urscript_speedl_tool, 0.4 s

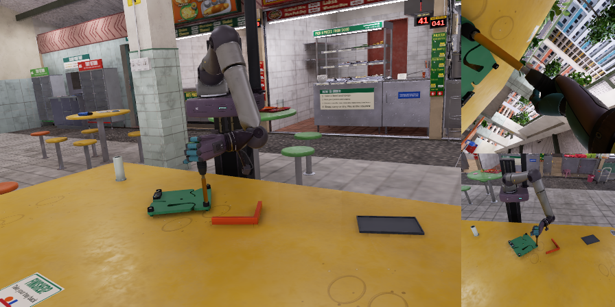R -169 239 1104, -92 6 39, -39 4 -92, 0, tips 35 64 102, 20 39 66, 6 39 66, -10 35 60, -24 36 55. Base. Camera 421, -2 22 98, 100 8 0

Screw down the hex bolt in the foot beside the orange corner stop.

speedl(in_tool([0.004, -0.001, 0.002, 0.00, 0.00, 0.00]), a=5)
rq_move(255)
set_thumb([0.000, 0.000, 0.000])
set_index([0.000, 0.000, 0.000])
set_middle([0.000, 0.000, 0.000])
set_ring([0.000, 0.000, 0.000])
set_little([0.000, 0.000, 0.000])
set_base([0.000, 0.000, 0.000])
